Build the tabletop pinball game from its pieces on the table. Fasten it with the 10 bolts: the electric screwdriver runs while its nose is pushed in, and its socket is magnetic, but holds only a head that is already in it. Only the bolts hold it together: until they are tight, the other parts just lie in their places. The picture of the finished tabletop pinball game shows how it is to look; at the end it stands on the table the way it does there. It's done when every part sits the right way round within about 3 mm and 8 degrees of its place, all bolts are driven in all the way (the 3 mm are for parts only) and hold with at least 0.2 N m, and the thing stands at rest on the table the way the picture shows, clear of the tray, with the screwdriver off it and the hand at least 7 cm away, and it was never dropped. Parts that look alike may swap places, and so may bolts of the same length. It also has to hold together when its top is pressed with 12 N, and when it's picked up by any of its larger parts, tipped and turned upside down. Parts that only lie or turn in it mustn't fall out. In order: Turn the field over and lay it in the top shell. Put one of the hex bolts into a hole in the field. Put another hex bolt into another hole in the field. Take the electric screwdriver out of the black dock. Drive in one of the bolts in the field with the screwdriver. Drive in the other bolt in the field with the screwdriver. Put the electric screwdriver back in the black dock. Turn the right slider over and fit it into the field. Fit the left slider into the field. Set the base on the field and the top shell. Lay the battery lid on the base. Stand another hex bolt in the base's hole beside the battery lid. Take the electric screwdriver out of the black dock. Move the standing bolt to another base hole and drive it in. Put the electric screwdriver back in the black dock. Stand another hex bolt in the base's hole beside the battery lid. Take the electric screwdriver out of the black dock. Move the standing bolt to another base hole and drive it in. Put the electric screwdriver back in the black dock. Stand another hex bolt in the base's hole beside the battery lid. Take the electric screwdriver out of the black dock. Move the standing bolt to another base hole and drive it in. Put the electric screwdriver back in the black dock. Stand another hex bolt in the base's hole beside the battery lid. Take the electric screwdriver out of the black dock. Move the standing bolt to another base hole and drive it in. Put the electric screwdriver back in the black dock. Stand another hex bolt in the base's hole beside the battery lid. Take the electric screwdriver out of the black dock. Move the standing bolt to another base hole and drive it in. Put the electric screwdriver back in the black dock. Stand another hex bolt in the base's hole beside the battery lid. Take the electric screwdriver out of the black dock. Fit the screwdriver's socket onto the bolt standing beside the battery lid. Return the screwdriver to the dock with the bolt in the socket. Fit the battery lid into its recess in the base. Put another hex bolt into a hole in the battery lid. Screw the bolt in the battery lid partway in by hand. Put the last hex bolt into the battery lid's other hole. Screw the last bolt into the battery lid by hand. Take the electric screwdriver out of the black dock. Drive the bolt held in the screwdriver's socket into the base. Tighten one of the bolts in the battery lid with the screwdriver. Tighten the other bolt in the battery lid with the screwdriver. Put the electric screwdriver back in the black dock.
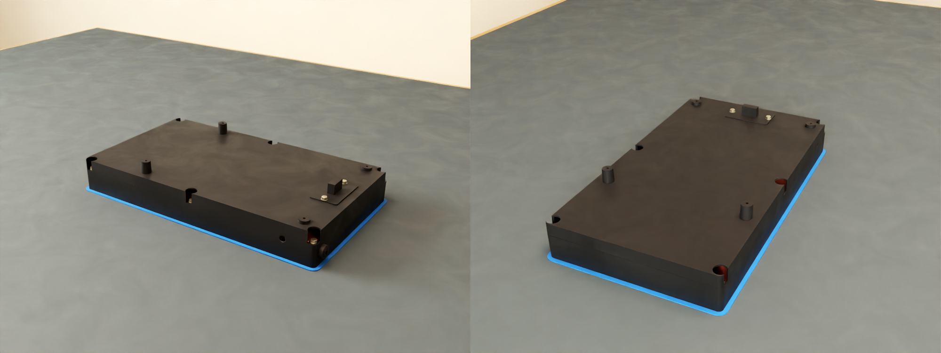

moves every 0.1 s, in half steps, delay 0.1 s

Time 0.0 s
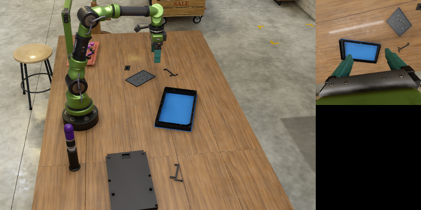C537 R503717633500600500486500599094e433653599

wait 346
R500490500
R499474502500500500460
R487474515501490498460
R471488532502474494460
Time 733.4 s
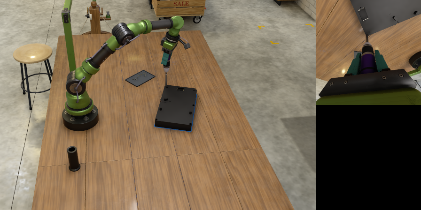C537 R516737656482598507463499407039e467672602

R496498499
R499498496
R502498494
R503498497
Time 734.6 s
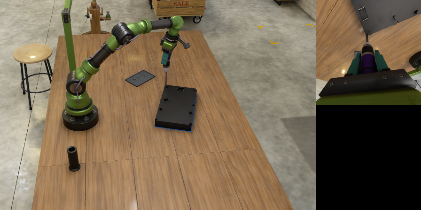C537 R515737656482598506463499407039e467672602

R502498492
R506498496
R506498500
R505500504
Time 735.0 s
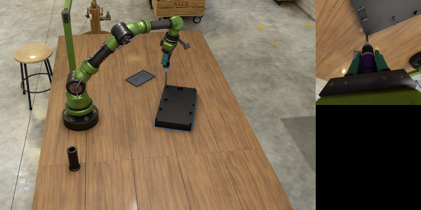C537 R515737655482598507463500407039e467671601

R501502504
R499502504
R495502503
R496502499
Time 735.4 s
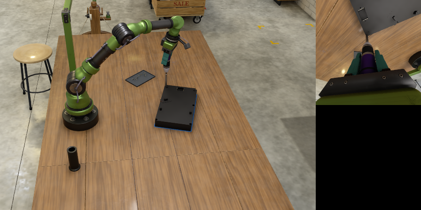C537 R516737656482598506463499407039e467672603

R497502497
R499502496
R501502496
R504502499
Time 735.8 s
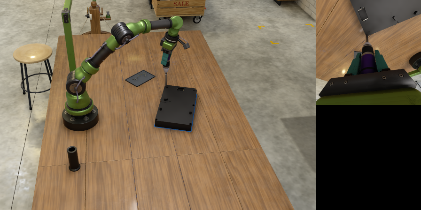C537 R515737656483598507463500407039e467671602

hold
R501498503
hold
R499498502
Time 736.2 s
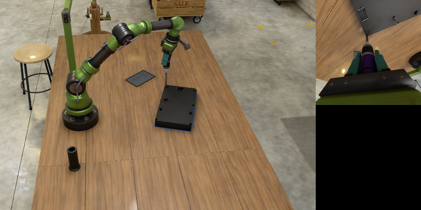C537 R516738656481598507463499407039e468672602

hold
R498498499
hold
R500498500
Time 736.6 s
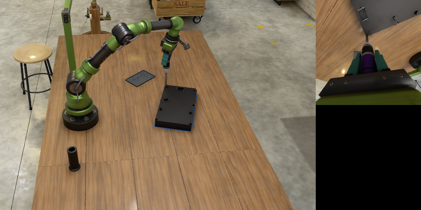C537 R515738656482598507463499407039e467672602

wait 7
R500502500
R500504500
R500506500
R500506500
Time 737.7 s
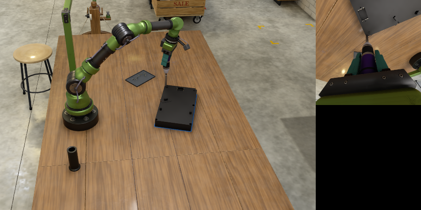C537 R515738656482598507463499407039e467672602

R500510500
R501510498
R501510498
R501512498
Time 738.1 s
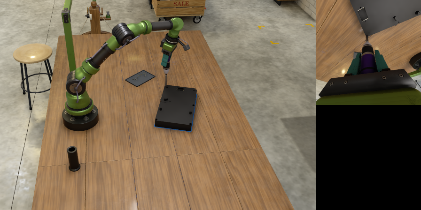C537 R515739656482598507463499407039e468672602

hold
R500510500
hold
R500510500
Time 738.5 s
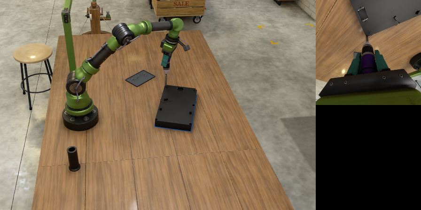C537 R515739656482598507463499407039e468672602

hold
hold
R500510500
hold
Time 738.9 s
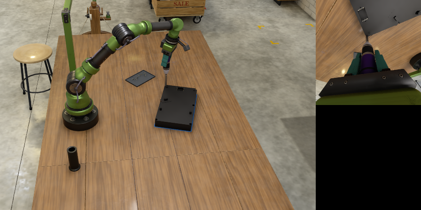C537 R515740656482598506463499407039e468672602

R499512497
hold
hold
hold
